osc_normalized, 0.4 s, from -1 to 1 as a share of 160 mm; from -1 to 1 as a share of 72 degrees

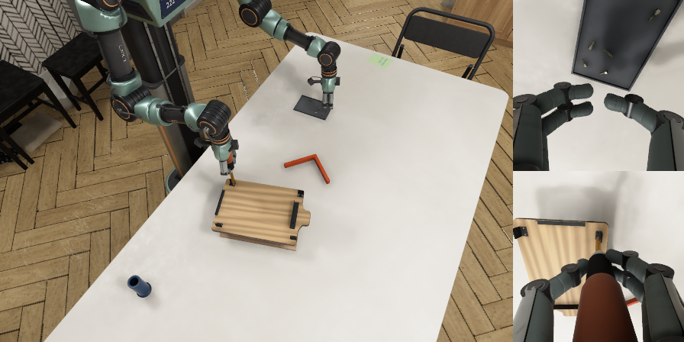R 399 -266 212, 1 6 -100, -42 91 5, 18, tips 0 -18 145, 12 16 146, -12 18 146. L 517 282 51, 15 -4 -99, -30 95 -8, 11, tips 0 15 130, 12 -14 131, -12 -13 131. Base. Camera 828 -720 1088, -32 45 -83, 86 52 -5

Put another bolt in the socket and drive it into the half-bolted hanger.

[-0.007, -0.003, 0.085, 0.000, 0.000, 0.000, 0.94, 0.000, 0.000, 0.000, 0.000, 0.000, 0.000, 0.000, 0.000, 0.000, 0.000, 0.000, 0.000, 0.000, 0.000, 0.000, 0.82, 0.000, 0.000, 0.000, 0.000, 0.000, 0.000, 0.000, 0.000, 0.000, 0.000, 0.000, 0.000]
